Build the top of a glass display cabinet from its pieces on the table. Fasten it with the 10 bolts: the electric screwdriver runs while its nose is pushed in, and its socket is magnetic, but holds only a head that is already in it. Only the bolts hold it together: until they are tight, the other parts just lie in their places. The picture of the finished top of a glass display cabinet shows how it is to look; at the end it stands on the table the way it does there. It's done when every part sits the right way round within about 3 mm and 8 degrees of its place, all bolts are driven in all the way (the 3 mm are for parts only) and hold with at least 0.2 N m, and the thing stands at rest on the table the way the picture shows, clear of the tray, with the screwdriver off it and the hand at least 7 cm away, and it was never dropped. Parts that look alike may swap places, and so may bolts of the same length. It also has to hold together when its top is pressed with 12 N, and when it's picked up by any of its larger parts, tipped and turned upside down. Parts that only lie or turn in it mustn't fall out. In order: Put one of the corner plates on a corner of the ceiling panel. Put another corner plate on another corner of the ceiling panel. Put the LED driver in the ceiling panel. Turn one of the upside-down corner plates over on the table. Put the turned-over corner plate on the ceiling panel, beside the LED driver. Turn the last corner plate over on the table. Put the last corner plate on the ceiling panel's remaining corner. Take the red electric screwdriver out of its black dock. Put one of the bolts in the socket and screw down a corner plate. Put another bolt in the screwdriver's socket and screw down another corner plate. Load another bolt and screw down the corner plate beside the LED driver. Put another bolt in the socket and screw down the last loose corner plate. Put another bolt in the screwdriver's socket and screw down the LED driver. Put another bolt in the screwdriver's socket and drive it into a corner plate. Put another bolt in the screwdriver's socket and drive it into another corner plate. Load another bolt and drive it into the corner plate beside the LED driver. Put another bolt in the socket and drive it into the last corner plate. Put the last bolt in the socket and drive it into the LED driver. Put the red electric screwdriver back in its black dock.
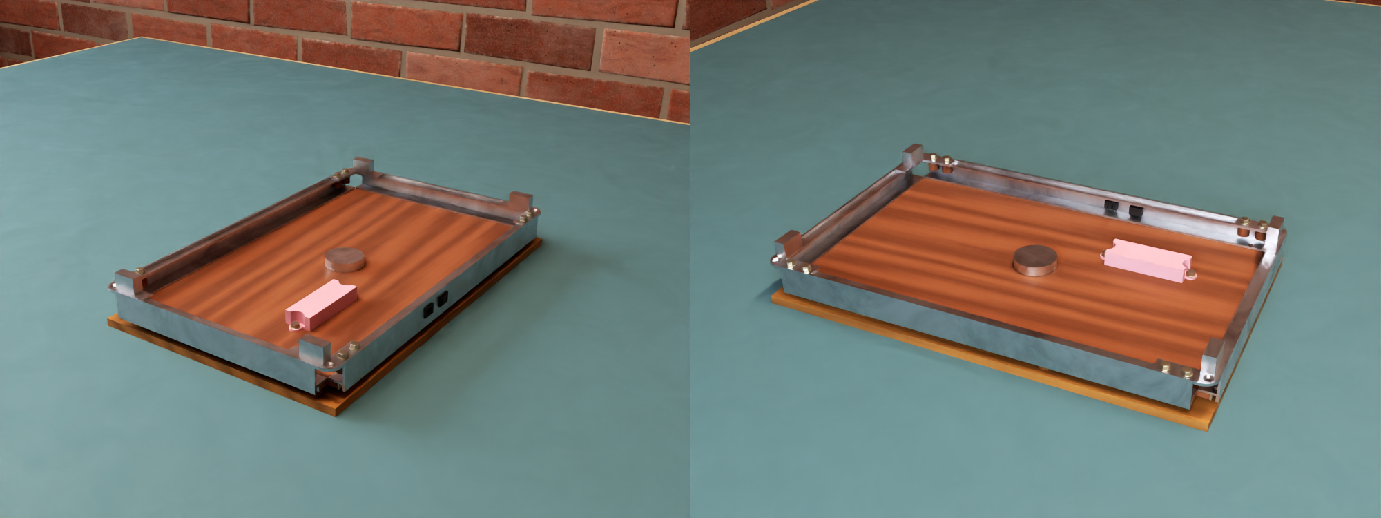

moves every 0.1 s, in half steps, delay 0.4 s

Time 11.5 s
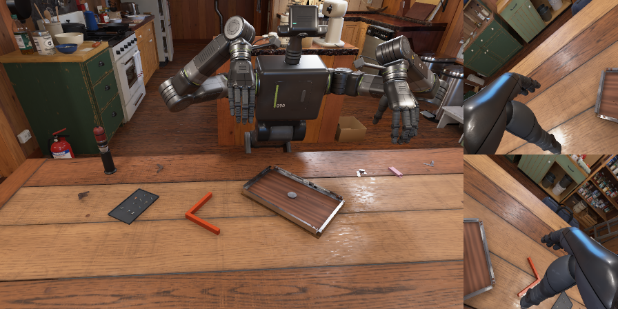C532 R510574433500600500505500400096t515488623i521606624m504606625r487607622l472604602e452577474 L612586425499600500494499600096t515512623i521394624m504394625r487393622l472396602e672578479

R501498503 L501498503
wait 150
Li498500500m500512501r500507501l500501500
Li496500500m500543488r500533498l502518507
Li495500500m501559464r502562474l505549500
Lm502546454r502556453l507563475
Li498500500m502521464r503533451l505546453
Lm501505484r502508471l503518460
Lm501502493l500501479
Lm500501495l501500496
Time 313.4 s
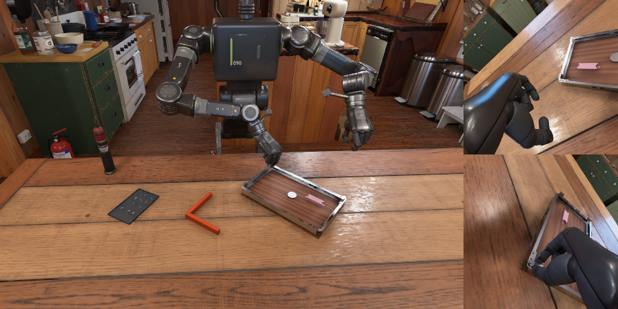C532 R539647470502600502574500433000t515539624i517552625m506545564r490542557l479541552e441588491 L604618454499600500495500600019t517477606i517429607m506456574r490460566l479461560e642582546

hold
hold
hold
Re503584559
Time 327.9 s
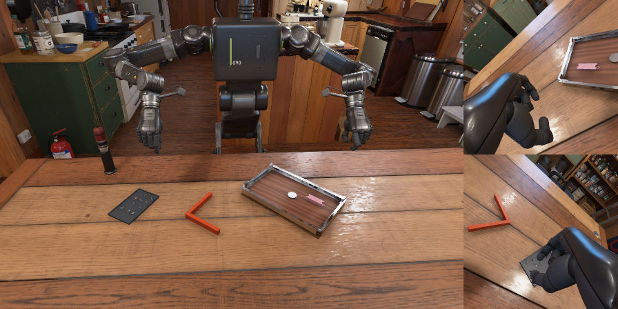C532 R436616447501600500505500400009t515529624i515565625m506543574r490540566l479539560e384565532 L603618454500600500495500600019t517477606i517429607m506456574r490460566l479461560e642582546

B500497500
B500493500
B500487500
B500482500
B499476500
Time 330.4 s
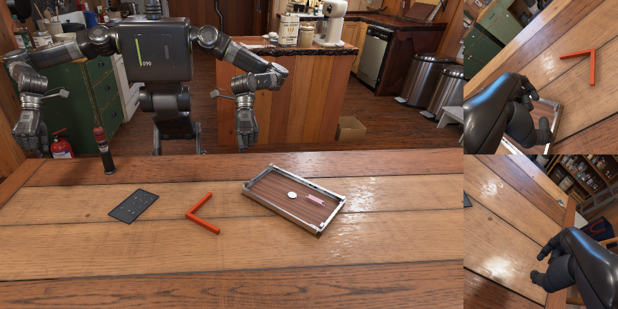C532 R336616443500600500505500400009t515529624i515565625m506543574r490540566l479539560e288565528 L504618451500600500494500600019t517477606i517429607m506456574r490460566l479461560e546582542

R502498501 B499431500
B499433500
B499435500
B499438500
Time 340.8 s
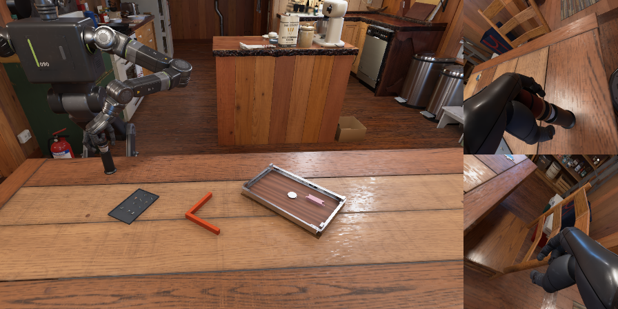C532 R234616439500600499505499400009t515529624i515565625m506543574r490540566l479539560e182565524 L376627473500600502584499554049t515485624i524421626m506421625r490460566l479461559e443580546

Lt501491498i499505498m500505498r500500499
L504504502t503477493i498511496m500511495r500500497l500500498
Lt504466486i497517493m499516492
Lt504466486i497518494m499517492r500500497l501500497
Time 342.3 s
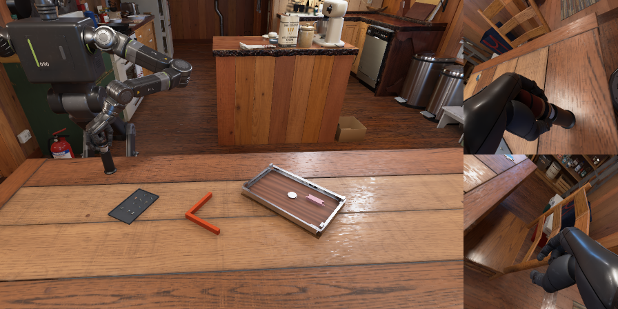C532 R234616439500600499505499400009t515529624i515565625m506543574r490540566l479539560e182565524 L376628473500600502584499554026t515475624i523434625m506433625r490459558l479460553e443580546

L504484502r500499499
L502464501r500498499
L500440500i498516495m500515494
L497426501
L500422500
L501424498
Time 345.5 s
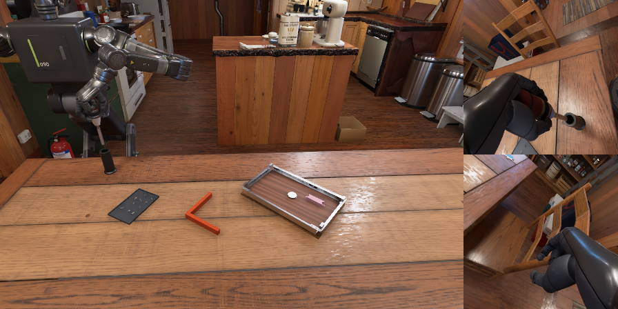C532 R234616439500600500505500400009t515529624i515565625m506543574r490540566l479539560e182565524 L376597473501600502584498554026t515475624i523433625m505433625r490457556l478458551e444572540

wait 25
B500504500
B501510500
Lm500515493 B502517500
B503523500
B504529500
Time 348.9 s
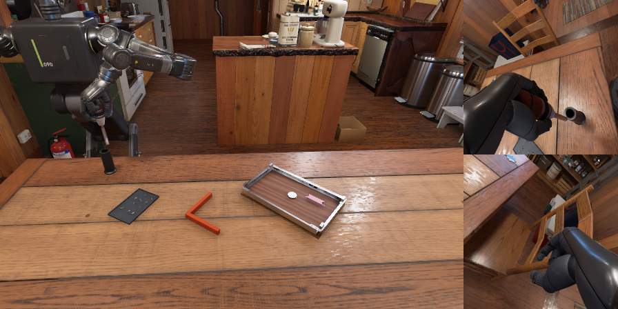C532 R240616438501600500505499400009t515529624i515565625m506543574r490540566l479539560e188565523 L382597473501600502584498554026t514475624i523434625m505433625r490457556l478458551e451572540

B507554500
B507558499
B508562499
B508566499
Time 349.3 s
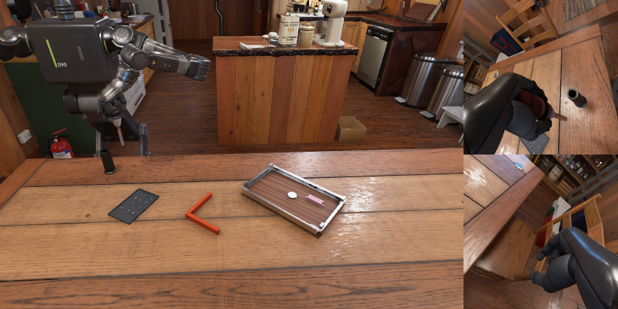C532 R256616437501600500505500400009t515529624i515565625m506543574r490540566l479539560e204565522 L398597472501600502584498554026t514475624i523434625m505433625r490457556l478458551e467572538

B508568500
B509571500
B509571500
B509573499
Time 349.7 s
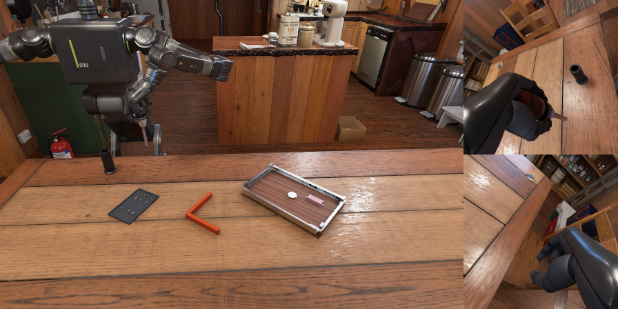C532 R280616436501600500504500400009t515529624i515565625m506543574r490540566l479539560e228565521 L422597470501600502584498554026t514475624i523434625m505433625r490457556l478458551e491572537

B509573499
B509572499
B509572500
B509571500
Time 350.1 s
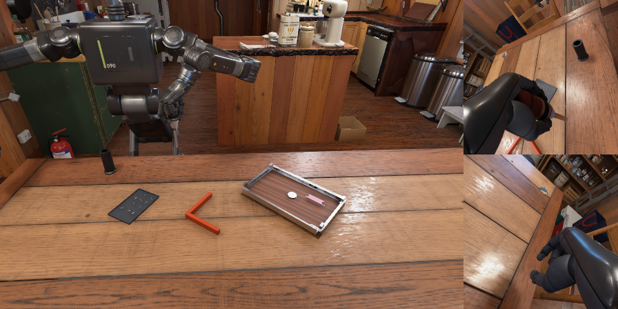C532 R309616434500600500504500400009t515529624i515565625m506543574r490540566l479539560e257565519 L451597468501600502584498554026t514475624i523434625m505433625r490457556l478458551e520572535

B509568499
B508566499
B508563499
B507559500
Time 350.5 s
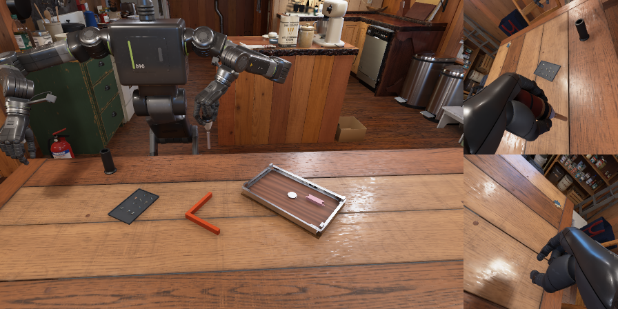C532 R339616432500600500504500400009t515529624i515565625m506543574r490540566l479539560e288565517 L482597466501600502584498553026t514475624i523434625m505433625r490457556l478458551e551572532

B507555500
B506550500
B506546499
B505542499
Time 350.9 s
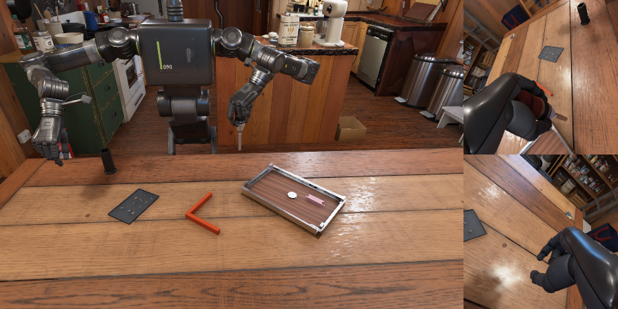C532 R367615430500600500504500400009t515529624i515565625m506543574r490540566l479539560e315565516 L510597464500600502585498553026t514475624i523434625m505433625r490457556l478458551e578572530

B505536500
B504530500
B503524500
B502518500
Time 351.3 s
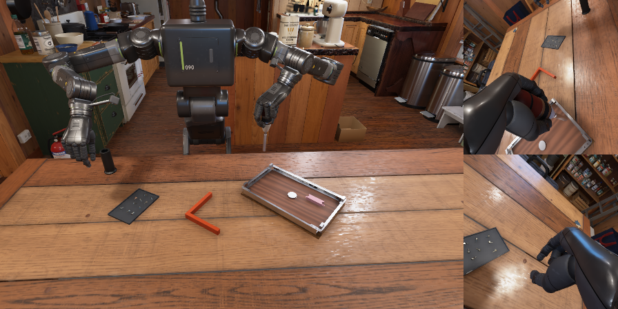C532 R389615429500600500504500400009t515529624i515565625m506543574r490540566l479539560e337565514 L531597462500600502585499553026t514475624i523434625m505433625r490457556l478458551e600572528

B501511500
hold
hold
hold
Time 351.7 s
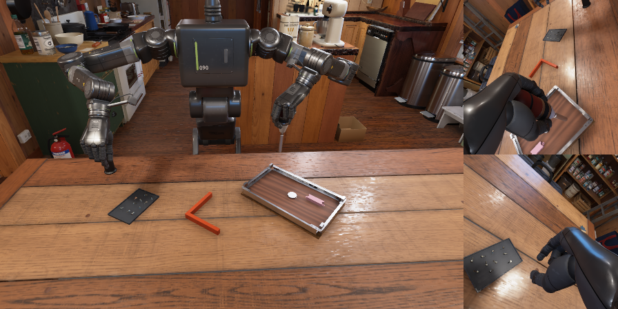C532 R402615428500600500504500400009t515529624i515565625m506543574r490540566l479539560e350565513 L545597461500600502585499553026t514475624i523434625m505433625r490457556l478458551e613572527

hold
hold
hold
hold
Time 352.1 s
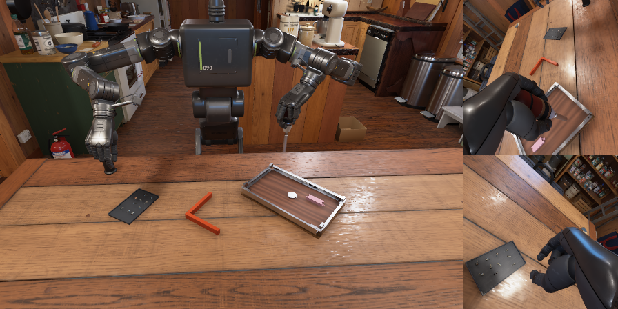C532 R405616428500600500504500400009t515529624i515565625m506543574r490540566l479539560e353565513 L547597461501600502585498553026t514475624i523434625m505433625r490457556l478458551e616572527

hold
hold
hold
hold
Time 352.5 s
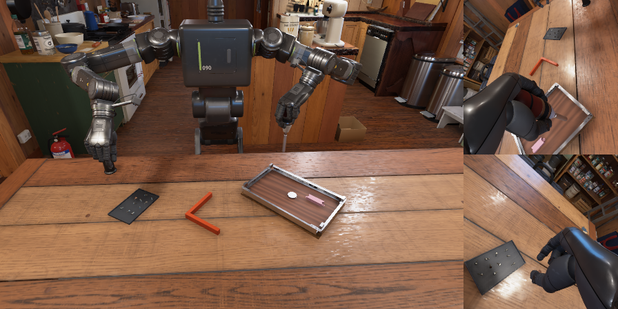C532 R405616428500600500504500400009t515529624i515565625m506543574r490540566l479539560e353565513 L547597461501600502585498553026t514475624i523434625m505433625r490457556l478458551e616572527

hold
R500504500e502512501 L500502500
R500520500e502534501 L500516500e499524497
R500538500e502560501 L500536500e500544496
R499554502e503576499 L500552500e501560494
R500558500e501582498 L500556500e503562495
R500556500e501578498 L500556500e504560495
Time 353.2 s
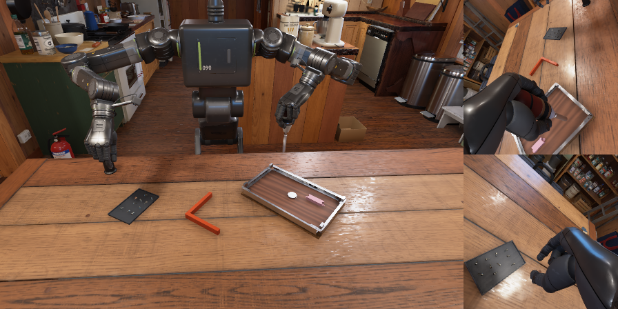C532 R404616428500600499504499400009t515529624i515565625m506543574r490540566l479539560e353566513 L547597461501600502585498553026t514475624i523434625m505433625r490457556l478458551e616572527

R502548501e499572497 L500548500e505552494
R500534500e499558497 L501532503e507538495
R499514502e501538498
R499500502
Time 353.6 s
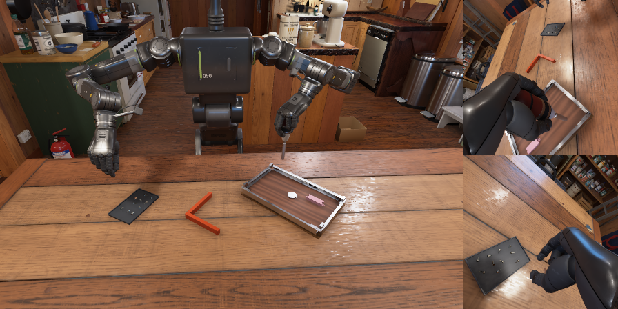C532 R404627428500600500504500400009t515529624i515565625m506543574r490540566l479539560e354583514 L547609461501600502585498553026t514475624i523434625m505433625r490457556l478458551e616585527

hold
hold
hold
hold
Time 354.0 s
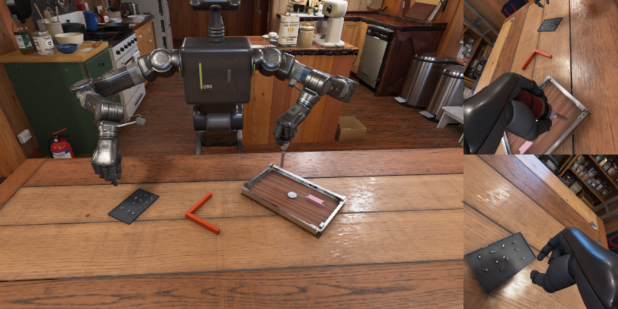C532 R404634428500600500504500400009t515529624i515565625m506543574r490540566l479539560e354591513 L547615461501600502585498553026t514475624i523434625m505433625r490457556l478458551e617590526

hold
hold
hold
hold
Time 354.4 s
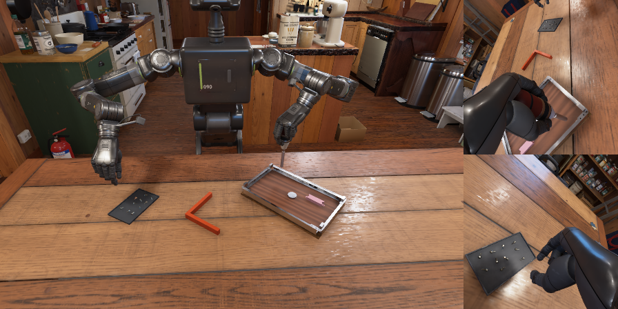C532 R404633428500600499504499400009t515529624i515565625m506543574r490540566l479539560e354591513 L547614461501600502585498553026t514475624i523434625m505433625r490457556l478458551e617590526

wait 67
Rt500497501i500504501
Rt500486502i499516502
Rt500472502i499530501
Rt501467499i500534498
Rt500471496i501526496
hold
hold
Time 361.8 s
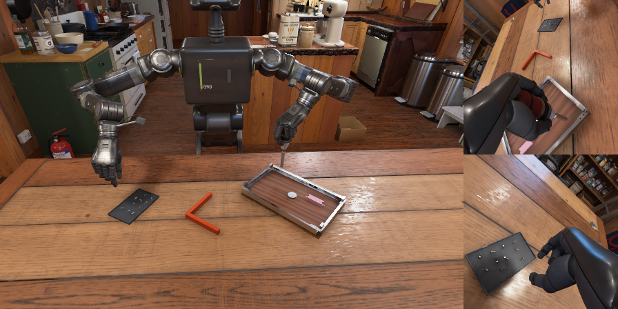C532 R404633428500600500504500400022t515522626i515574627m506543574r490540566l479539560e354591513 L547615461501600502585498553026t514475624i523434625m505433625r490457556l478458551e617590526

Rt500497500
hold
Rt501511502i500489502
Rt501516501i500484501
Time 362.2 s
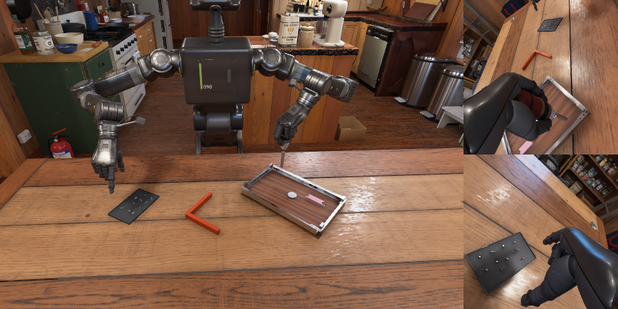C532 R404633428500600500504500400070t515490623i515605624m506543574r490540566l479539560e354591513 L547615461501600502585498553026t514475624i523434625m505433625r490457556l478458551e617590526

Rt500516498i500483496
Rt500511493i500487490
Rt500511486i501488483
Rt501510485i501489487
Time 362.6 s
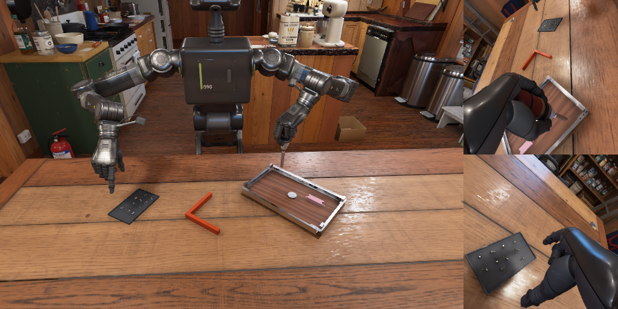C532 R404633428500600500504500400063t515493624i515600625m506543574r490540566l479539560e354591513 L547615461501600502585498553026t514475624i523434625m505433625r490457556l478458551e617590526

Rt501511489i501490493
Rt501512494i501490498
Rt500510498i501488500
Rt501511499i501489500
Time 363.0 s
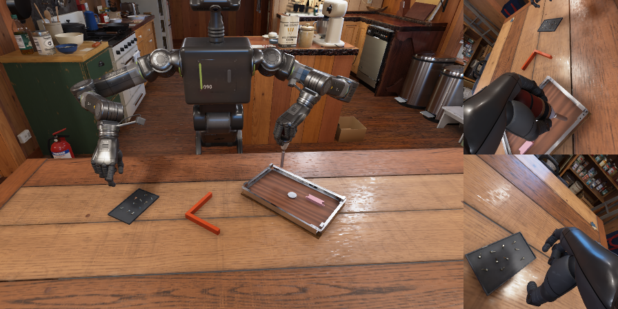C532 R404633428500600500504500400035t516511615i516579612m506543574r490540566l479539560e354591513 L547615461501600502585498553026t514475624i523434625m505433625r490457556l478458551e617590526

Ri501495500
Ri501496500
Rt500504500
Rt500497499i501494498m500500499r500500499l500500499
